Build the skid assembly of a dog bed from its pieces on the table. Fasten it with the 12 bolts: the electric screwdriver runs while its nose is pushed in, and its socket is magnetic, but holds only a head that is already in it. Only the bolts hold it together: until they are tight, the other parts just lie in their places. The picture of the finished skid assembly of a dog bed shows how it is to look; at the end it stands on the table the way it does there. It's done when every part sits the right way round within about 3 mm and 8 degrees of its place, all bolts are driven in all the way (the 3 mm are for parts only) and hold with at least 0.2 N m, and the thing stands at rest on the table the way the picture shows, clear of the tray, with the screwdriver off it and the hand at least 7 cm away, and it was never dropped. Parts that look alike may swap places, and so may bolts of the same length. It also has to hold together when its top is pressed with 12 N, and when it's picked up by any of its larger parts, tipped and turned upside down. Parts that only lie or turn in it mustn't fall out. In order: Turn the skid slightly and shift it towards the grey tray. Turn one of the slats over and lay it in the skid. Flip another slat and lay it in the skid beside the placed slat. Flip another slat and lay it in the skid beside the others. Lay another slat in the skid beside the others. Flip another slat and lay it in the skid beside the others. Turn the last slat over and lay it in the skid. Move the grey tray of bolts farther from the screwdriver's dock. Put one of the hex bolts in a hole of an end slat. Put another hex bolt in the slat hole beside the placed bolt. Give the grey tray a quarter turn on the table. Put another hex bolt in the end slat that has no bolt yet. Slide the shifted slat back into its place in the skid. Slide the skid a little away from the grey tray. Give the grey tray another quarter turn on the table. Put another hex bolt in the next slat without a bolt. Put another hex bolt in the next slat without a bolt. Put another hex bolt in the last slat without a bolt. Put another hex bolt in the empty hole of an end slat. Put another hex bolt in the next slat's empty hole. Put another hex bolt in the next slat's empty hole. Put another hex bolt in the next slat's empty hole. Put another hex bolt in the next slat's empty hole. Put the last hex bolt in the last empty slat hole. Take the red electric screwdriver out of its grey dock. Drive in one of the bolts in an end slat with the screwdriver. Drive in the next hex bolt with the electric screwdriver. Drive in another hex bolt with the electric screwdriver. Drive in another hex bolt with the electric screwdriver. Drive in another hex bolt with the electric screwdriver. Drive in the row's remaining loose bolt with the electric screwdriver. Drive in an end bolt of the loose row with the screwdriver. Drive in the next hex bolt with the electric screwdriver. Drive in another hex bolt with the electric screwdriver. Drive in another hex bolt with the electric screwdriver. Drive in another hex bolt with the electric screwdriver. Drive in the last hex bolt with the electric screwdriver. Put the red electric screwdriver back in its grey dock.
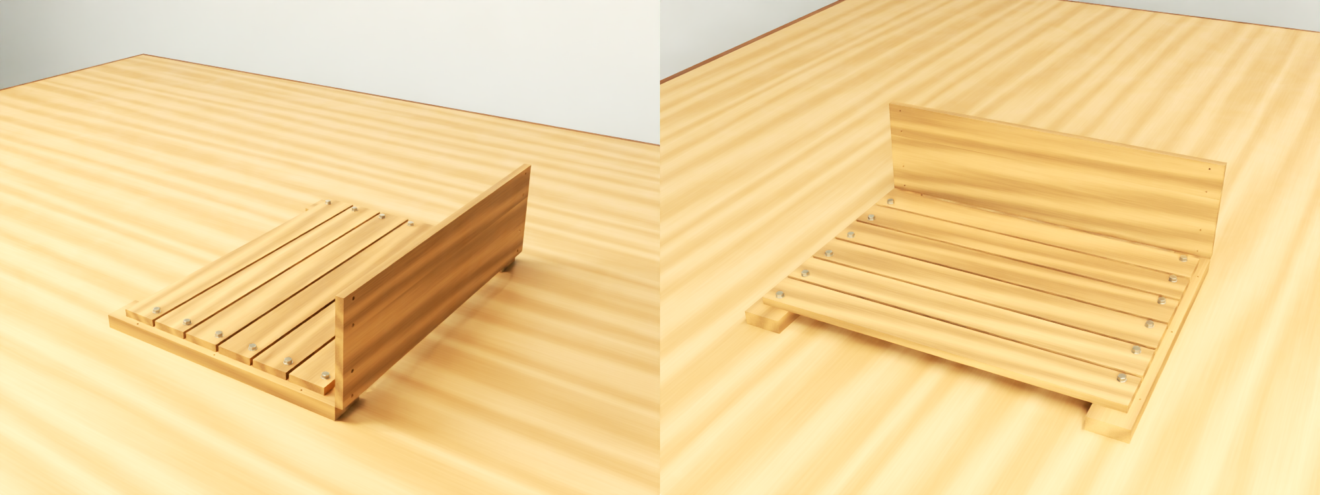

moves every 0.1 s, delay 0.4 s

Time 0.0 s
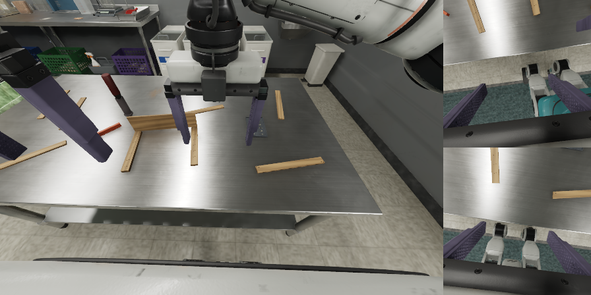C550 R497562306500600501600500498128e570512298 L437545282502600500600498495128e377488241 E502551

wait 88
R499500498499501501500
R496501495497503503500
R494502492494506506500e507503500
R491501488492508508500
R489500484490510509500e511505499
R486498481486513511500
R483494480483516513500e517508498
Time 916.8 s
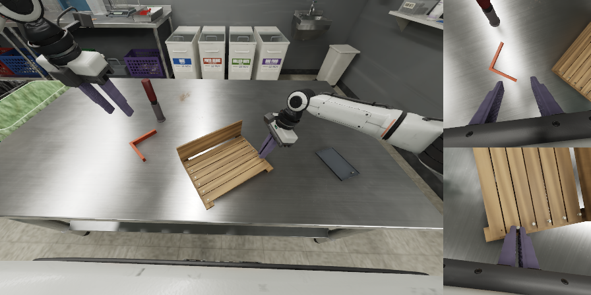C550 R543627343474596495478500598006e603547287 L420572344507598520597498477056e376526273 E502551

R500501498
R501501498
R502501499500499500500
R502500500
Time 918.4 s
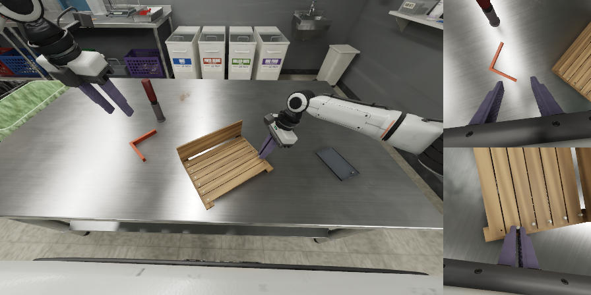C550 R543627343474597495478499597006e603547287 L420572344507598520597498477056e376526273 E502551

hold
R500500500500500500515
R500500500500500500505
hold
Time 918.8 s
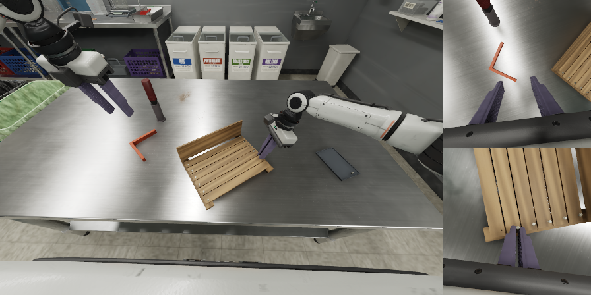C550 R543627343475597495478499597006e603547287 L420572344507598520597498477056e376526273 E502551

hold
hold
hold
hold
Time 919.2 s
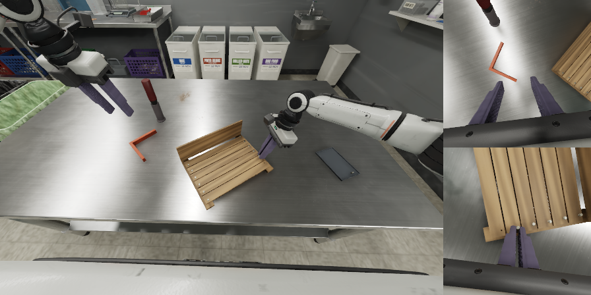C550 R543627343475597495478499597007e603547287 L420572344507598520597498477056e376526273 E502551

R500496499
R502491499500500498500
R508487498501499495500
R517485495501498490500
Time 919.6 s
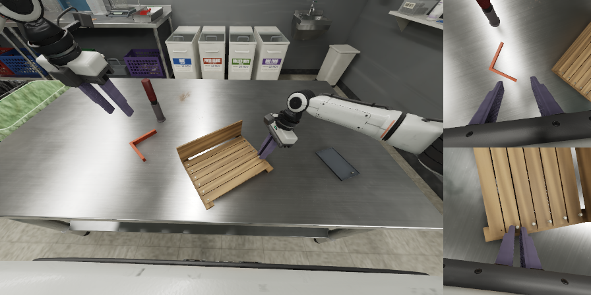C550 R543627343475597495478499597011e603547287 L420572344507598520597498477056e376526273 E502551

R529485492502497483500e504479501
R539487489502495478500
R546491486503495475500
R551494485504495474500
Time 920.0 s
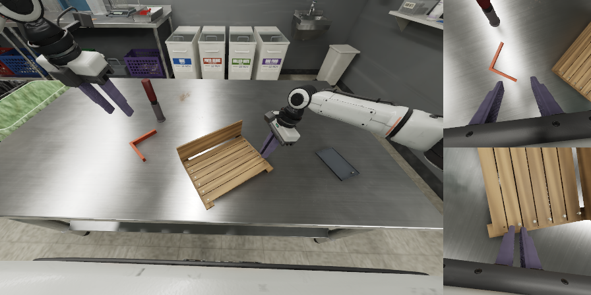C550 R546622341483598496476500597011e604544287 L420572344507598520597498477056e376526273 E502551

R553497485504494474500e506488495
R553498485504494474500
R552500485505495474500
R551502485506495475500
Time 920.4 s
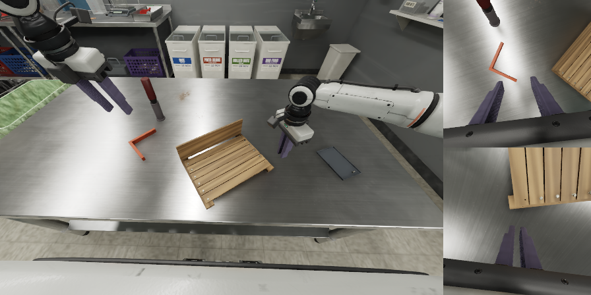C550 R566616336519598501470505595011e607534286 L420570344507598520597498477056e376525273 E502551

R550501485507495475500
R549502485507495476500e505503496
R547504486507495476500
R544506487507495477500
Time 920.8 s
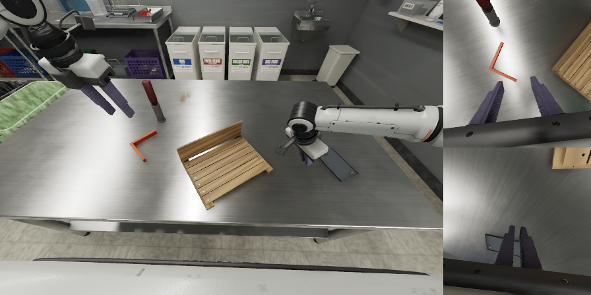C550 R590618329554583512464510593011e611535283 L420573344507598520597498477056e376526273 E502551

R538510489506496481500
R529513491505497486500
R518511494503498491500
R510508497501499495500
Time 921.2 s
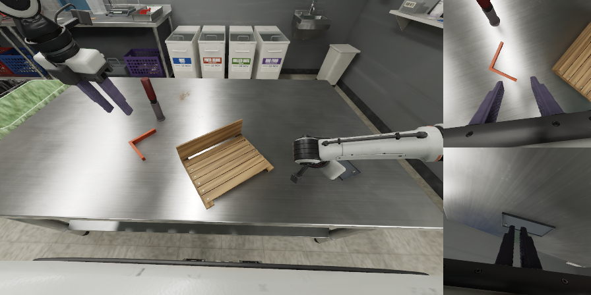C550 R610617323578557526461513591011e613536281 L420570344507598520597498477056e376525273 E502551

R504504499
hold
R500500500500500500500
hold
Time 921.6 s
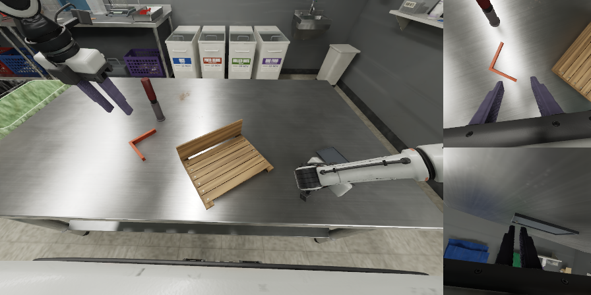C550 R619621320585542531460514591011e612542281 L420571344507598520597498477056e376525273 E502551

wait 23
R502500500
R507501503
R514502506e508502492
R521502508
R524503510e513504485
R524503511e513508484
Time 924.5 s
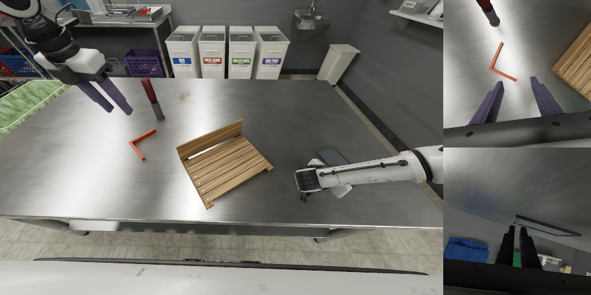C550 R620622320585542531460514591011e613542280 L420571344507598520597498477056e376525273 E502551

R519505508e509508487
R510506504
R504507501e501507497
R501506501
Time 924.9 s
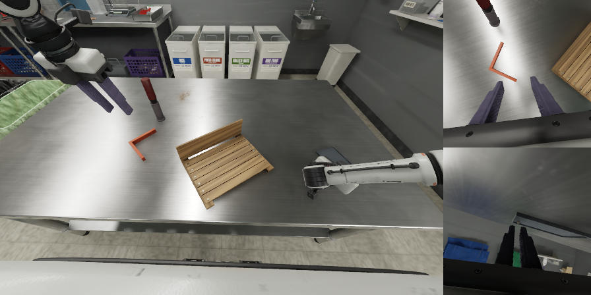C550 R630623324585542530461514591011e618544274 L420571344507598520597498477056e376526273 E502551

R500504500
hold
hold
R500501499500500500489
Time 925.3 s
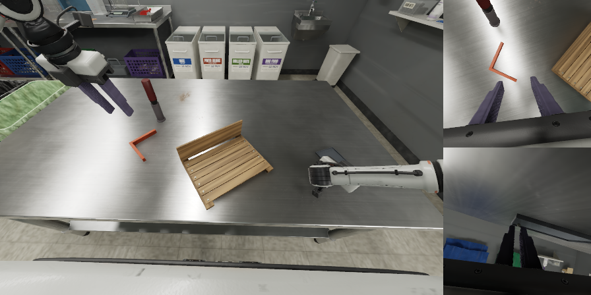C550 R634626326585542531460514591011e619547272 L419571344507598520597498477056e376526273 E502551

hold
hold
hold
hold
hold
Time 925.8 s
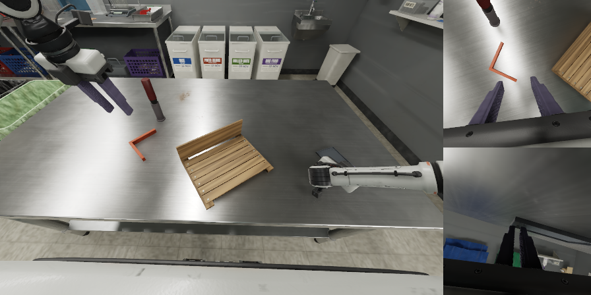C550 R634626326585542531460514591011e619547272 L420571344507598520597498477056e376526273 E502551

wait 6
R499500500
R498496500499501501500
R494490501499501504500
R487483502498502508500
R478480503495503513500
R467482503493504518500
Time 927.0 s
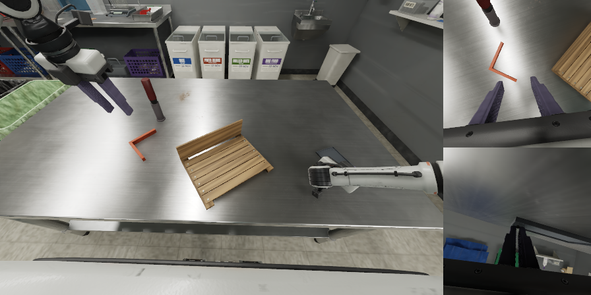C550 R634626326585542531460514591006e619547272 L419571344507598520597498477056e376526273 E502551

R457485504493505521500
R451488505493506523500
R448492506493506523500
R447495506493505523500e491491511
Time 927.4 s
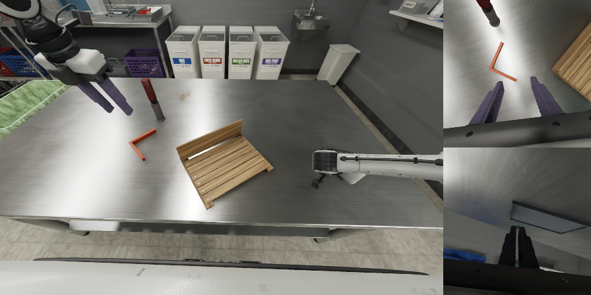C550 R624618327576560524461513591006e622540270 L419571344507598520597498477056e376526273 E502551

R447496506494505524500 Le500499500
R447497506495505524500e493497509
R447498506495505523500
R445496507495505524500
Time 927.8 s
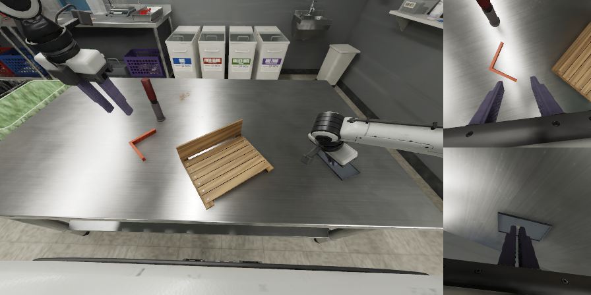C550 R602616329552585510465510593006e619537274 L420572344507598520597498477056e376526273 E502551

R445499506496505524500
R446501506497505524500
R448503506497505523500
R454506506498504521500e494511504
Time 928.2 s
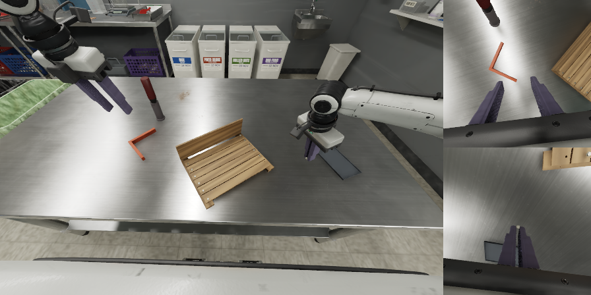C550 R577612332519598500470506595006e615535279 L420570344507598520597498477056e376525273 E502551

R464508505499503516500
R476508504499503511500
R486507502499502506500
hold
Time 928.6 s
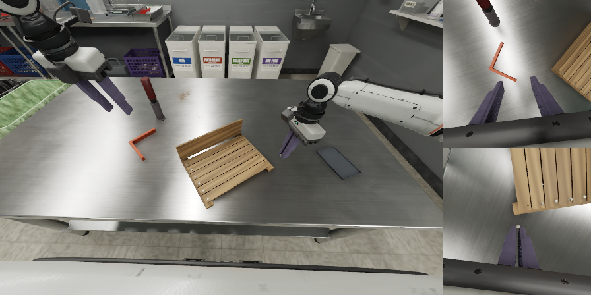C550 R554615335485599495476501597006e612541281 L420571344507598520597498477056e376525273 E502551

R499501500
hold
hold
hold
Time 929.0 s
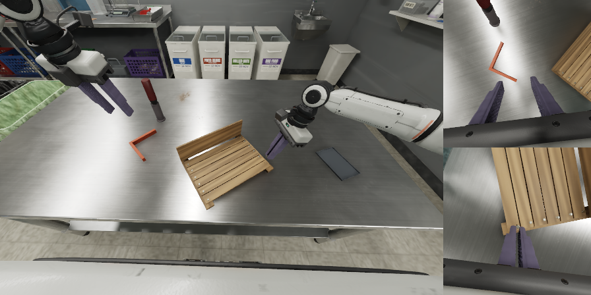C550 R547618336474597495478500598006e611544282 L419571344507598520597498477056e376526273 E502551

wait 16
R500501500
R500507500
R500513500
R500515499
R500515499
R500511500501500500500
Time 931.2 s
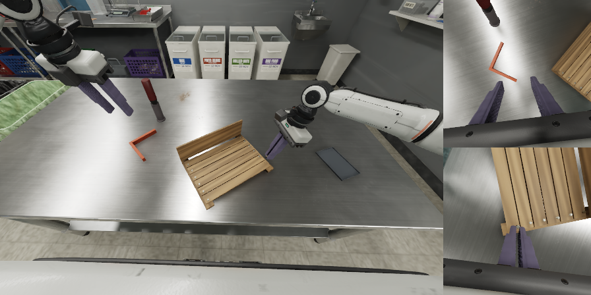C550 R547619336475597495478500598006e611545282 L420571344507598520597498477056e376526273 E502551

R500507501
R500504501
R500502501
R500502501
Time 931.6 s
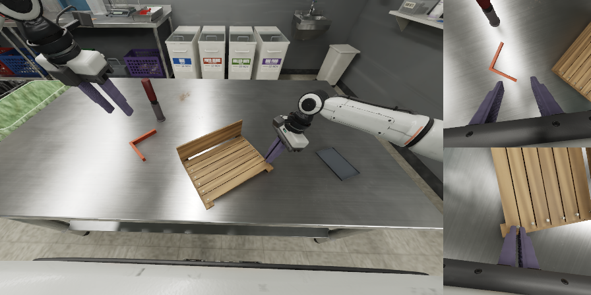C550 R547625335475597495478500598006e610548281 L420571344507598520597498477056e376526273 E502551

R499502500
R499502499
R500502498
R501503497
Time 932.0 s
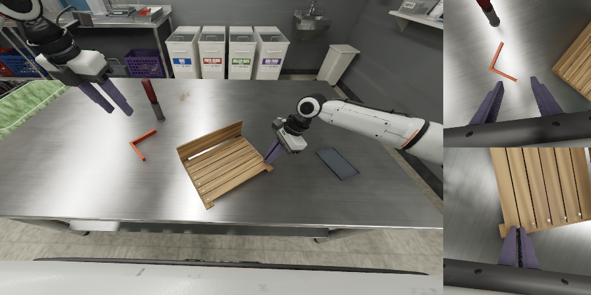C550 R547626336474597495478499598006e610548282 L420571344507598520597498477056e376526273 E502551

R502503497
R503503498
hold
R502503500
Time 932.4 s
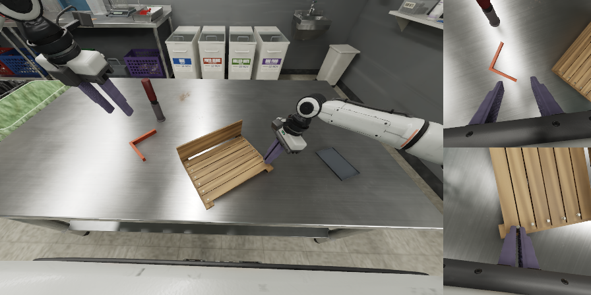C550 R547626336474597496478498598006e610548281 L420571344507598520597498477056e376526273 E502551

R501503501
hold
R500503502
R500504501
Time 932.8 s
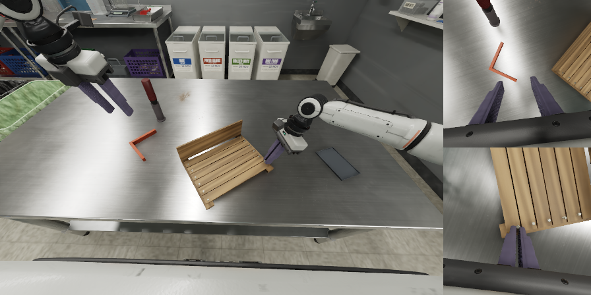C550 R547626336474596496478498598006e611548281 L420571344507598520597498477056e376526273 E502551

R500505500
hold
hold
hold
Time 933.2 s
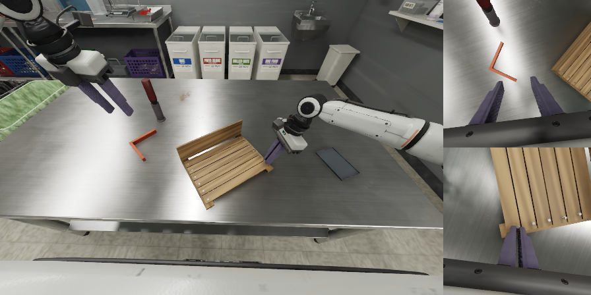C550 R547626336474596495478499598006e610548282 L420571344507598520597498477056e376526273 E502551

hold
hold
R500504500
R500502500
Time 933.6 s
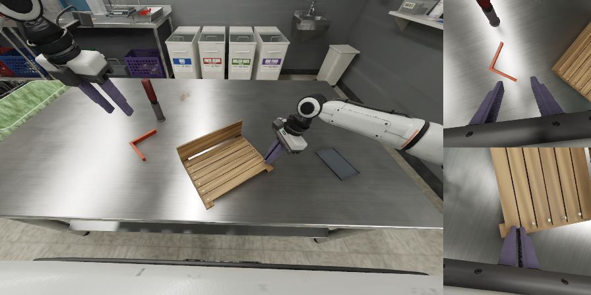C550 R547626336474596495478499598006e610548282 L420571344507598520597498477056e376526273 E502551

R500500500
R500498499
R500497499
hold
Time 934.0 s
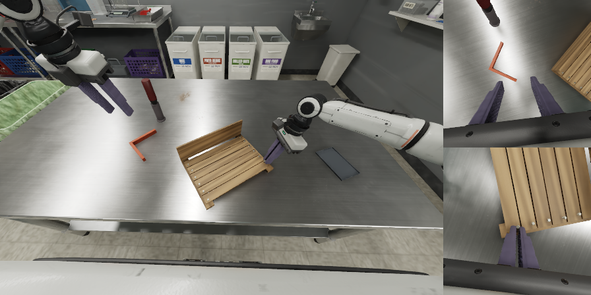C550 R547626336474597495478499598006e610548281 L420571344507598520597498477056e376526273 E502551

R500499501
hold
hold
hold
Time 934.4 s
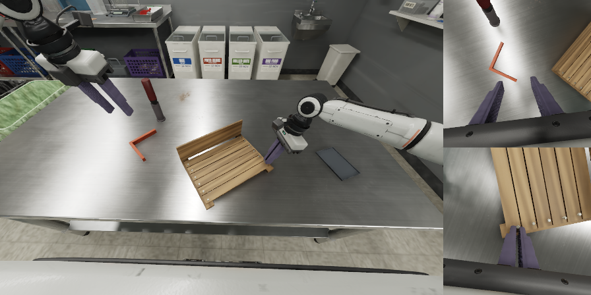C550 R547625335475597495478499598006e611548281 L419571344507598520597498477056e376526273 E502551

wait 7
R500502499
R499504499
R499503501
R499502502
hold
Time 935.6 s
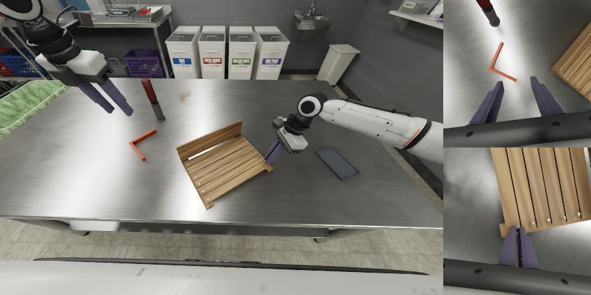C550 R547625336475597495478499598006e610548281 L420571344507598520597498477056e376526273 E502551

R499502500
R499502499
R499502498
R500502497
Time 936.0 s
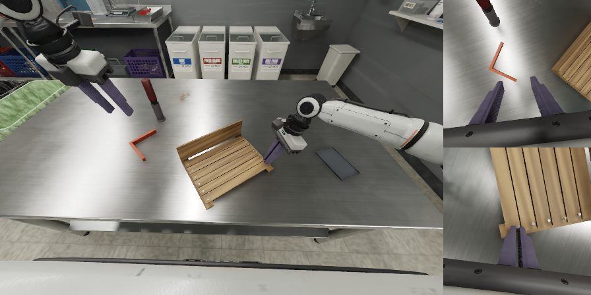C550 R547626336475597495478499598006e610548282 L420571344507598520597498477056e376526273 E502551

R502502497
hold
R503502500e500497501
hold
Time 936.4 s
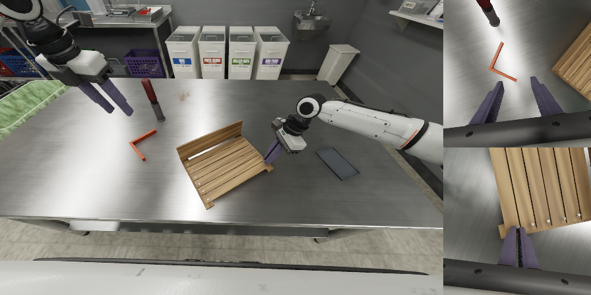C550 R547626336474597496478499598006e610548281 L420571344507598520597498477056e376526273 E502551

R502502501
R499501502
hold
R499501500
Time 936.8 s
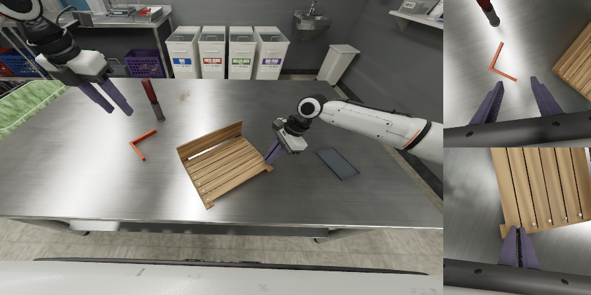C550 R547626335475597495478499598006e611547281 L419571344507598520597498477056e376526273 E502551

R499501500
R499501500
R499501500
hold
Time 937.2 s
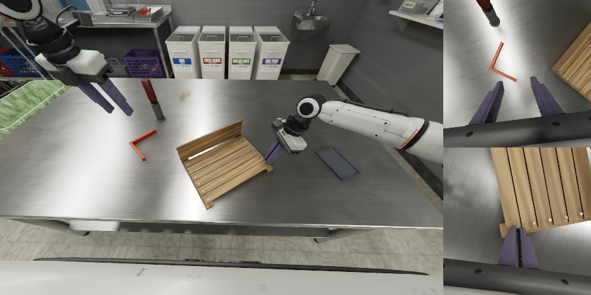C550 R547627336475597495478499598006e610548282 L419571344507598520597498477056e376526273 E502551

hold
hold
hold
hold
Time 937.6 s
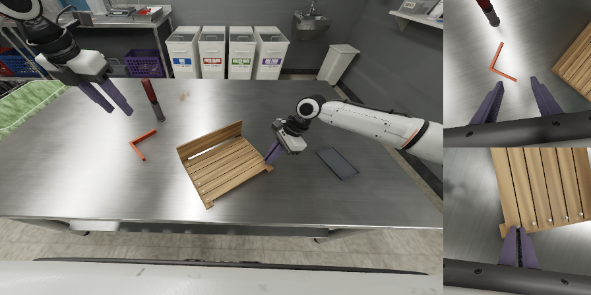C550 R547627336475597495478499598006e610548282 L420571344507598520597498477056e376526273 E502551

hold
hold
hold
hold
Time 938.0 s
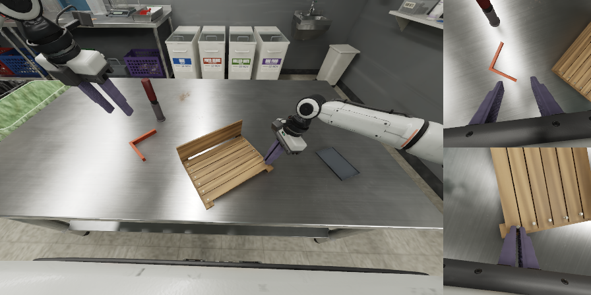C550 R547627336475597495478499598006e610548282 L420571344507598520597498477056e376526273 E502551

hold
hold
R499501500500500501515
R499501500500500501505
hold
